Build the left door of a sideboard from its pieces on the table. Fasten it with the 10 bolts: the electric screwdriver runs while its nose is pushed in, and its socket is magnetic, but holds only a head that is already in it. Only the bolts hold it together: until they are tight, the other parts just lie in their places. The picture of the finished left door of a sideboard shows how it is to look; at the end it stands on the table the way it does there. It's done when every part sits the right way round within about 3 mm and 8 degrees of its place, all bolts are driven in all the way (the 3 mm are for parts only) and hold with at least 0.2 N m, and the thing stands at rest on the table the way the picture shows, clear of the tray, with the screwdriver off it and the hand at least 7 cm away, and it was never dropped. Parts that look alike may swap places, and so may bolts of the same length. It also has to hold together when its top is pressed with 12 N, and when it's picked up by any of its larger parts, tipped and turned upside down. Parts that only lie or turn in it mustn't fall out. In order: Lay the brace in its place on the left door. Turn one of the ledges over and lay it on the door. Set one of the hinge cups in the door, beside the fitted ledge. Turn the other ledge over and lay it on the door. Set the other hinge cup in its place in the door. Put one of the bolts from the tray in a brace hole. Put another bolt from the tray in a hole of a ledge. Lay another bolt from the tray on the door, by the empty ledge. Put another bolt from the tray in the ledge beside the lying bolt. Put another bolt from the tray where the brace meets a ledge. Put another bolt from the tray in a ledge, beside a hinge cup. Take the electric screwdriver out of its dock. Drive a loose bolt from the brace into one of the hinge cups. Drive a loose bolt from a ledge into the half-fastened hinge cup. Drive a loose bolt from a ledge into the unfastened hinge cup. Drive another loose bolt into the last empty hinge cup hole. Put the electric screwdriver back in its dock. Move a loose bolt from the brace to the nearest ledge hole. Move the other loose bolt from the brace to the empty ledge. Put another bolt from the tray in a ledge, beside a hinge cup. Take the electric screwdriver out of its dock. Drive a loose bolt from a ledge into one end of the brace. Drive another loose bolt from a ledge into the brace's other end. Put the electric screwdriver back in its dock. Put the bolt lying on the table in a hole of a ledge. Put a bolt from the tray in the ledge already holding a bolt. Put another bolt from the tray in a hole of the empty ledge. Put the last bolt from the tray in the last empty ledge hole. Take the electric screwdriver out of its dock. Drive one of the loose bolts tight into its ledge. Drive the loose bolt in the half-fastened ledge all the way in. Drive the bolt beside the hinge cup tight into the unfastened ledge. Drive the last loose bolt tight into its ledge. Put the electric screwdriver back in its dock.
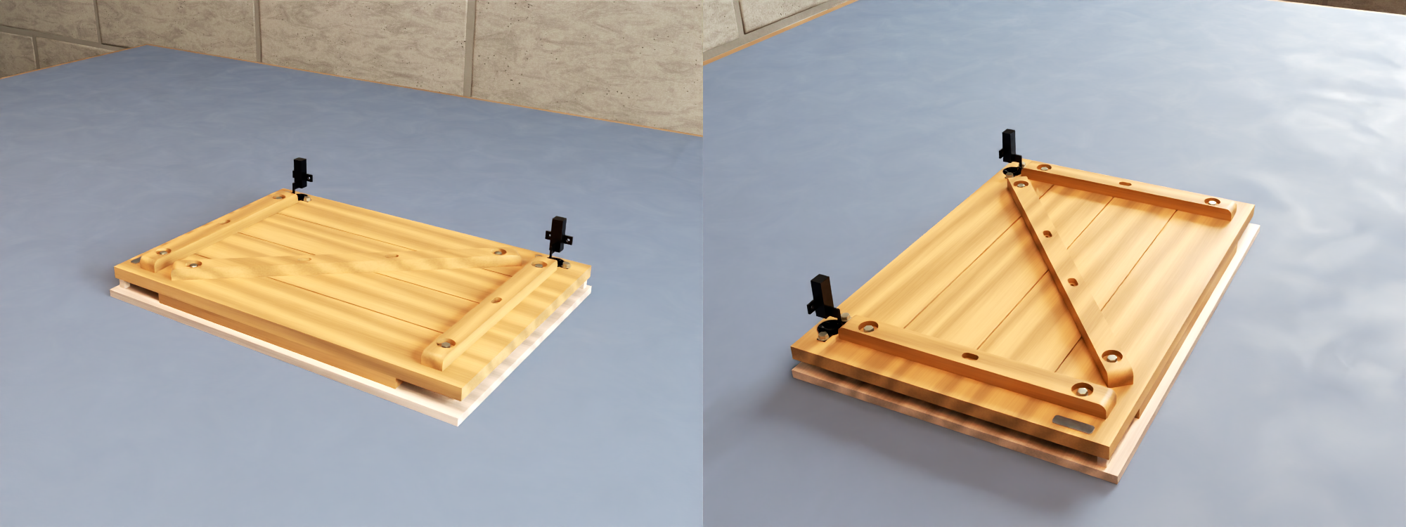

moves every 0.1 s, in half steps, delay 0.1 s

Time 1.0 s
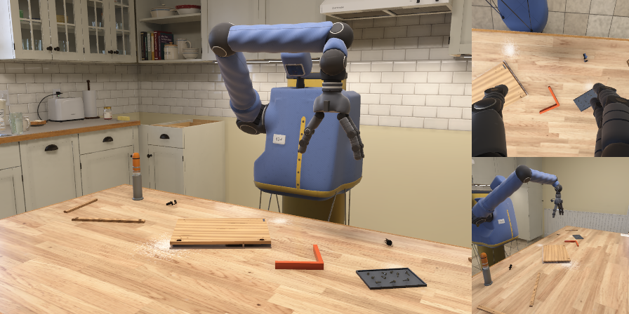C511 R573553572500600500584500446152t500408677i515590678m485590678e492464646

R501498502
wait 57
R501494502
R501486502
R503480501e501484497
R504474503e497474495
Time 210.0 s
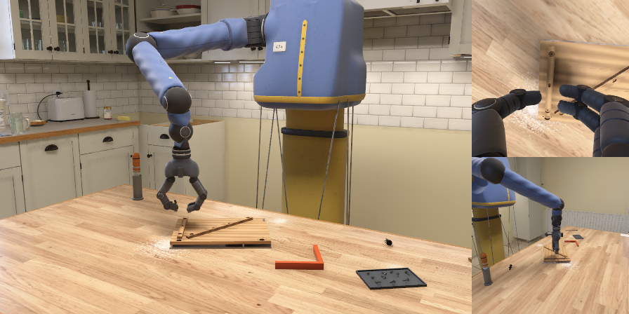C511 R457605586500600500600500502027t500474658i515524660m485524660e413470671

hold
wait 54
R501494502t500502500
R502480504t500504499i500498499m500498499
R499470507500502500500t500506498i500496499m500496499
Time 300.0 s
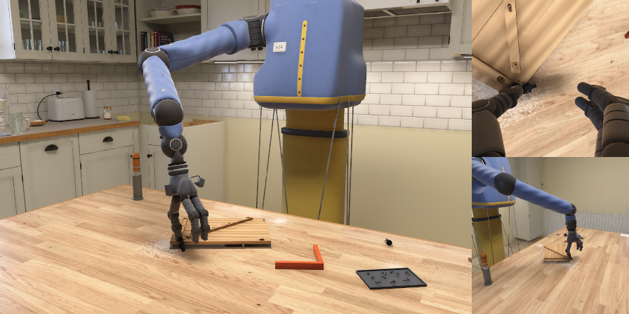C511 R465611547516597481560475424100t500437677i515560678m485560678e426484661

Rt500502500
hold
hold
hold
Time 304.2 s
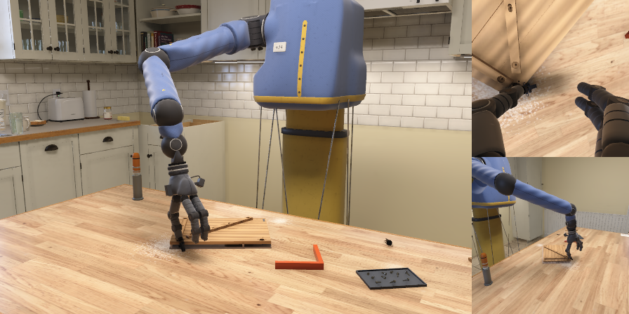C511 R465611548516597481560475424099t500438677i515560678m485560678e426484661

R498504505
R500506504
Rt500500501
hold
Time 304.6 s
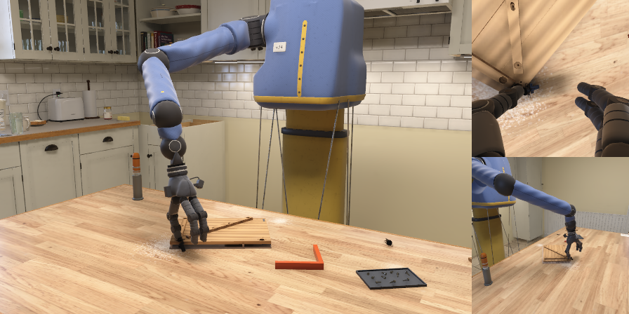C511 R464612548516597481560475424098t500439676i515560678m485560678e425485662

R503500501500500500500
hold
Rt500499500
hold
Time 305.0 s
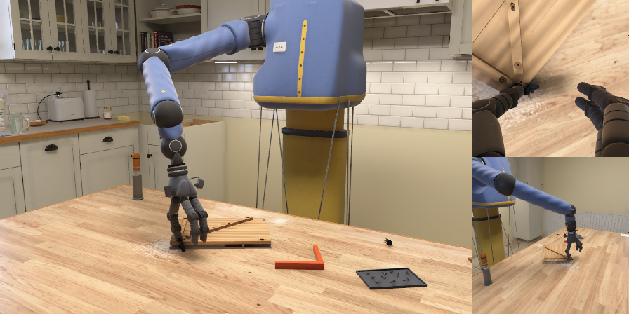C511 R465612548515597481560476424098t500439676i515560678m485560678e426485661

Rt500498500
R504500500
R507500496
R508500494
R508500494
R507500492t500501501
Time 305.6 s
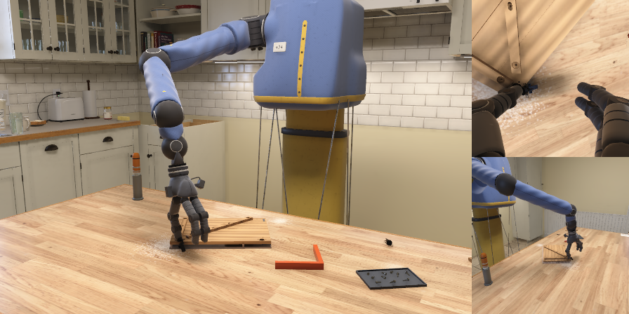C511 R465612547515597481560476424102t500435676i515560678m485560678e427485660

R509500491t500502501
R509500491t500503501
R511502490t500505501
R512504492t500505501
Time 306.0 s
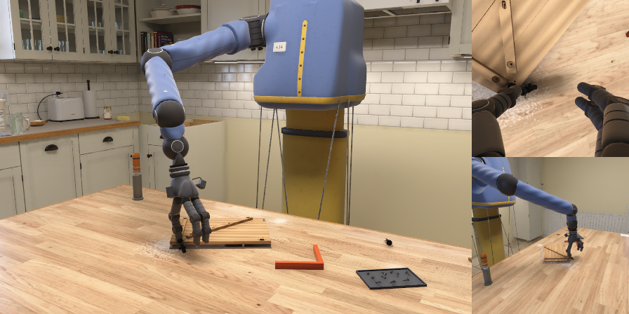C511 R466612546515597482560476424103t500435677i515560678m485560678e428485659

R503498501500500500500t500506501
Rt500505500
R500498504497500499500
Rt500500499
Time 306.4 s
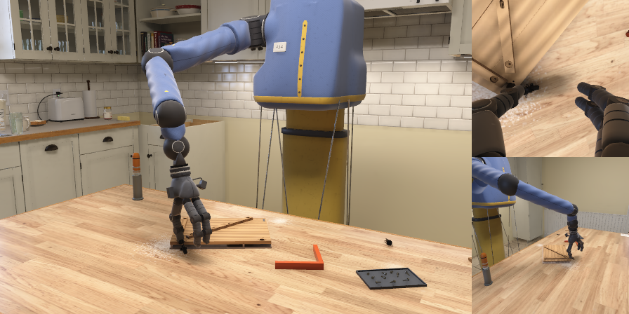C511 R467612545515597482560477424097t500440677i515560678m485560678e429485658

Rt500498500
Rt500497500
hold
Rt500498500
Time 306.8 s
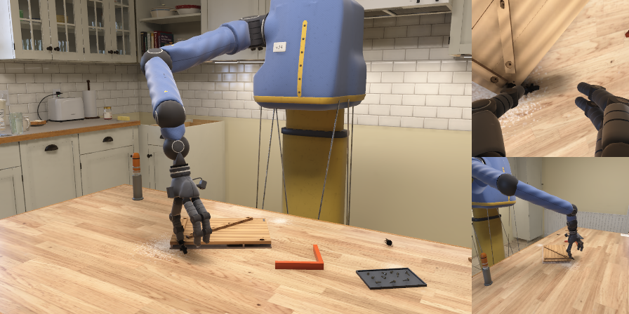C511 R467612546515597481560476424098t500439677i515560678m485560678e429485659

hold
Rt500498500
Rt500497499
hold
hold
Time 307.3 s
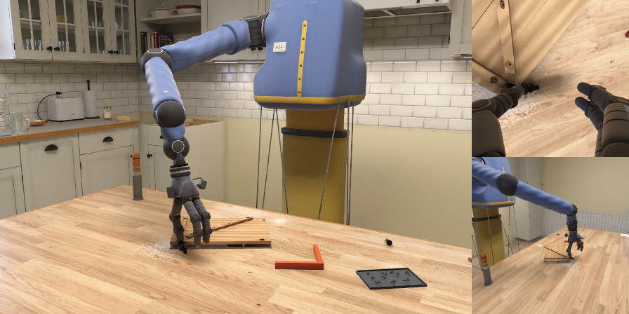C511 R467612546515597481560476424099t500438677i515560678m485560678e428485659

hold
hold
hold
Rt500500501
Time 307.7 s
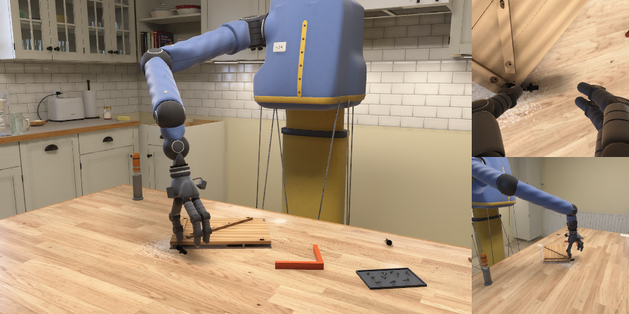C511 R467612546515597481560476424101t500437676i515560678m485560678e428485659

hold
Rt500501501
hold
Rt500501500
hold
Rt500501500
hold
Rt500502500
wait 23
Rt500500499
R503494501
R502482499499500498500
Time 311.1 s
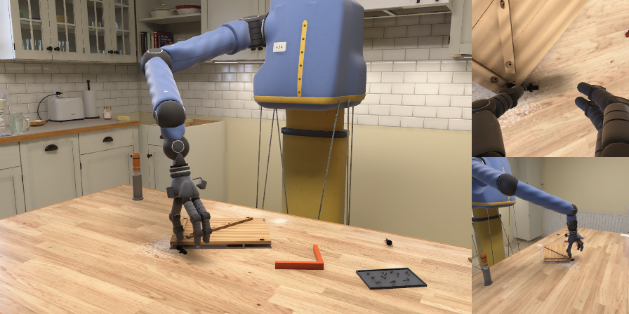C511 R467612546515597481560476424099t500438677i515560678m485560678e429485659

R502468499t500500501
R503462501
R502468504
R501484502
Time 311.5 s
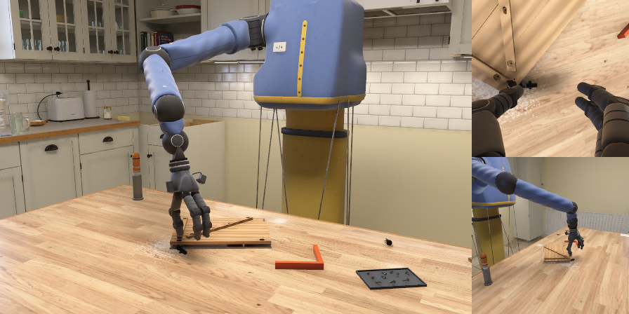C511 R467607545516597481560475424099t500438677i515560678m485560678e427483660

hold
R503498501
hold
hold
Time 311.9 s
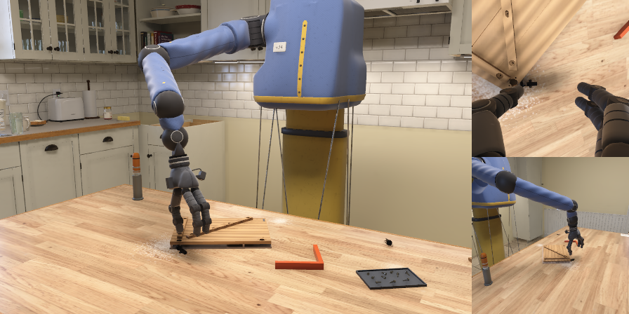C511 R466605545516597481560475424099t500438677i515560678m485560678e426482660

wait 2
Rt500499500i500502501m500502500
Rt500492501i500508501m500508501
Rt500482502i500517502m500514502
Rt500478501i500520501m500523500
Rt500478499i500518500m500522499
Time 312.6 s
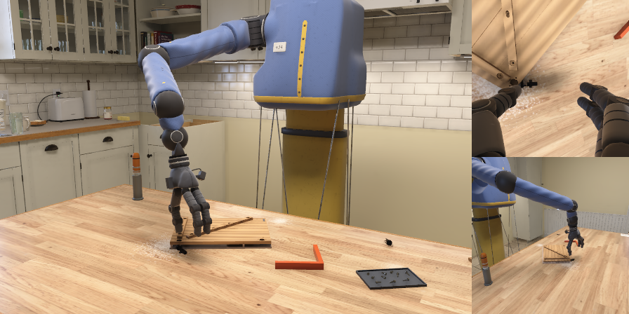C511 R466605545516597481560475424108t500434678i515565679m485565679e426482660

Rt500487498i500513498m500516498
Ri500508499
Rt500498499i500505499
hold
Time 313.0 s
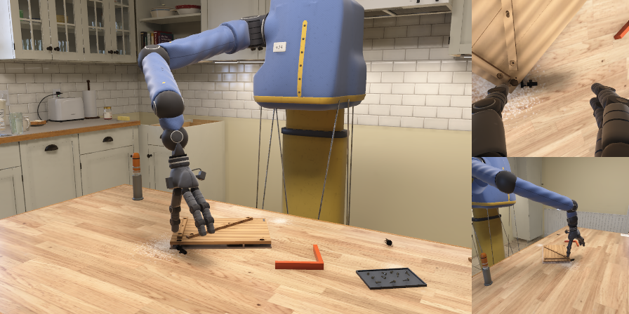C511 R466605545516597481560475424152t500410677i515587679m485590678e426482660

hold
hold
hold
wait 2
R503498501499496503500t500507500i500493500m500493500
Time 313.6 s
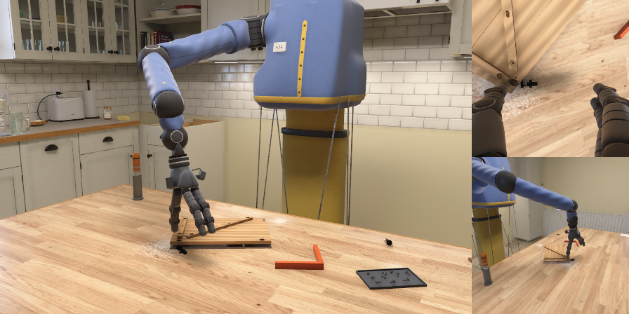C511 R466605545516597481560475424152t500408676i515591678m485591678e426482660

R501504502498484505500t500512500i500488500m500488500
R500510500500470509500t500512500i500489500m500488500
R497514499503456514500t500509500i500490500m500489500
R497518499503446516500t500507500i500489500m500489500e544476454
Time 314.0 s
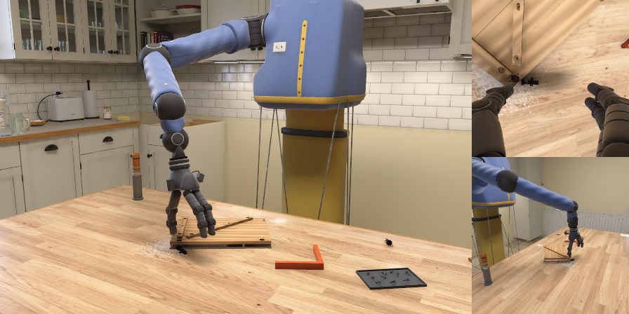C511 R466607546515597482570477432138t500419677i515579679m485580678e427481658

R500520500503440516500t500506500i500489500m500489500
R498520501503438516500t500506500i500489500m500489500
R498520501505438515500t500506500i500489500m500489500
R498520501507438514500t500507500i500489500m500489500
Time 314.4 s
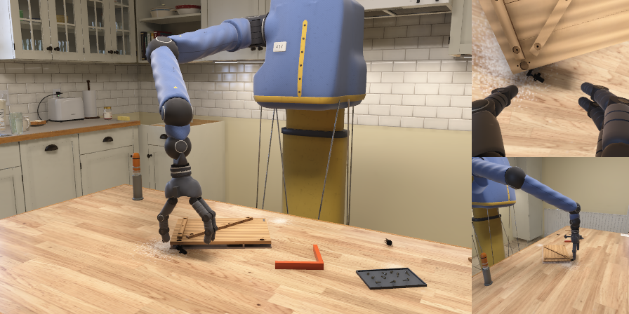C511 R465612545509599491596489475114t500428677i515565678m485565678e436476649

R500520500506440513500t500508500i500489500m500488500
R498516501507446510500t500509500i500489500m500488500
R498512501506458508500t500509499i500489498m500488497e554498465
R498506501505474506500t500509499i500488493m500488491
